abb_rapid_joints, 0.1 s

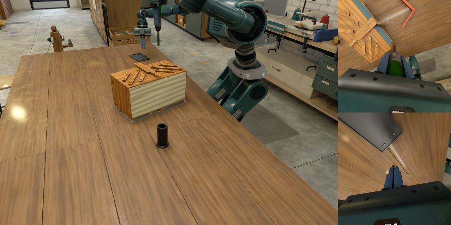R joints 70 62 -74 83 -79 79 111, 502 -334 864, 3 36 -93, -100 7 -1, 2. L joints 114 25 -86 92 -67 103 51, 427 75 1113, 0 0 -100, -34 -94 0, 31. Torso joints 351. Base. Camera 505 1301 1373, -9 -84 -53, -99 11 0
T_ROB_R: MoveAbsJ [70.1,61.6,-73.8,82.7,-79.5,78.6,111.2], vmax, fine, tool0;
T_ROB_R: g_MoveTo 1.6;
T_ROB_L: MoveAbsJ [114.3,25.1,-85.9,92.4,-66.9,103.1,50.8], vmax, fine, tool0;
T_ROB_L: g_MoveTo 31.0;
Set_torso [350.9];
Set_base [0.0,0.0,0.0];

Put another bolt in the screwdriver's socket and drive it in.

T_ROB_R: MoveAbsJ [67.9,62.8,-71.0,85.5,-74.9,76.8,94.6], vmax, fine, tool0;
T_ROB_R: g_MoveTo 0.0;
T_ROB_L: MoveAbsJ [115.1,18.8,-85.4,86.9,-66.4,103.4,51.9], vmax, fine, tool0;
T_ROB_L: g_MoveTo 1.5;
